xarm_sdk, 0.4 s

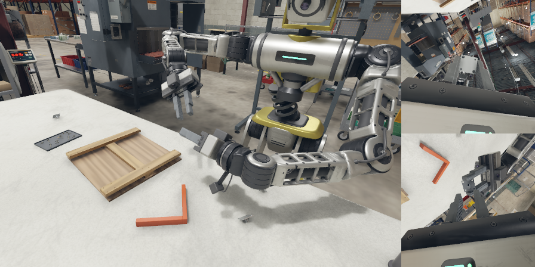R 434 -190 246, 55 61 -57, -30 78 55, 24. L 473 -144 209, -16 -99 -1, 78 -13 61, 31. Base. Camera 861 148 481, -73 -48 -48, -57 82 4
right.set_servo_cartesian([434.5, -190.0, 245.8, 136.3, 37.9, 170.6])
right.set_gripper_position(183)
left.set_servo_cartesian([472.6, -144.1, 208.6, 90.5, 52.4, -9.0])
left.set_gripper_position(243)
base.move(0.0, 0.0, 0.0)

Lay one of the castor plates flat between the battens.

right.set_servo_cartesian([443.0, -178.7, 236.9, 136.3, 37.9, 170.6])
left.set_servo_cartesian([472.5, -143.9, 208.3, 90.5, 52.4, -9.1])
left.set_gripper_position(1)
base.move(-0.1, 0.0, 0.0)
